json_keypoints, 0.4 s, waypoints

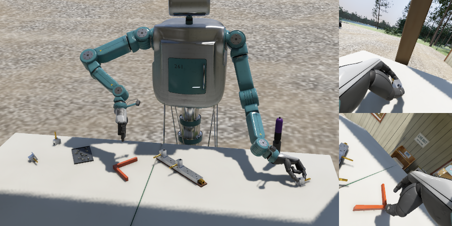R 451 -264 902, 21 4 -98, 96 18 21, 25, tips 15 19 124, 15 74 126, 7 44 74. L 510 561 791, 67 47 -57, 58 -81 0, 13, tips 16 -28 124, 16 -67 125, 7 -45 63. Base. Camera 2077 272 1841, -89 -17 -43, -18 98 -2
{"right": {"points": [426.6, -269.3, 1019.7, 429.8, -268.5, 897.7, 472.9, -260.5, 907.1], "thumb": [14.9, 19.1, 123.9], "index": [15.3, 74.4, 125.5], "middle": [6.6, 43.5, 73.9]}, "left": {"points": [430.4, 503.7, 860.0, 519.9, 547.4, 791.0, 500.9, 573.9, 790.9], "thumb": [15.7, -28.2, 124.2], "index": [15.8, -66.9, 124.8], "middle": [6.6, -44.8, 62.6]}, "base": [0.0, 0.0, 0.000]}

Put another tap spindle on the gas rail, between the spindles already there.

{"right": {"points": [426.6, -269.2, 1019.7, 429.7, -268.5, 897.7, 473.0, -260.4, 907.1], "thumb": [15.1, 19.8, 123.9], "index": [15.3, 75.1, 125.7], "middle": [6.6, 44.2, 73.2]}, "left": {"points": [430.5, 503.7, 867.0, 516.3, 552.4, 798.0, 504.7, 568.7, 797.9], "thumb": [17.1, -40.1, 121.2], "index": [16.8, -56.1, 121.7], "middle": [6.6, -44.8, 62.5]}}
